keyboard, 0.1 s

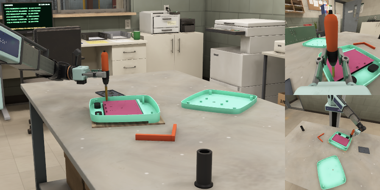R -167 323 1745, 96 -1 -28, -28 1 -96, 30. Base. Camera 473, 0 23 97, 100 1 0

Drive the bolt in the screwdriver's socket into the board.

> w1 x28
